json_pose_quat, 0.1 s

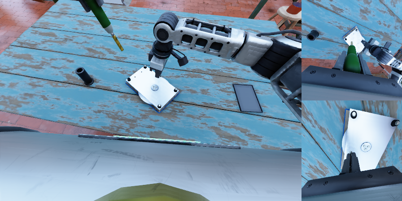R 433 -5 831, 1 6 -100, -95 30 1, 3. L 463 189 1079, -7 -34 -94, 2 -94 34, 34. Base. Head 4 64. Camera 102 5 1235, 44 3 -90, 7 -100 0
{"right": {"position": [0.433, -0.005, 0.831], "rotation": [0.020, -0.590, 0.807, 0.019], "gripper": 0.003}, "left": {"position": [0.463, 0.189, 1.079], "rotation": [0.172, 0.984, 0.004, -0.038], "gripper": 0.034}, "base": [0.000, 0.000, 0.000], "head": [0.070, 1.118]}

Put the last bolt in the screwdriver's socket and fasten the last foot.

{"right": {"position": [0.432, -0.006, 0.852], "rotation": [0.048, -0.447, 0.890, 0.068], "gripper": 0.000}, "left": {"position": [0.462, 0.189, 1.080], "gripper": 0.000}}
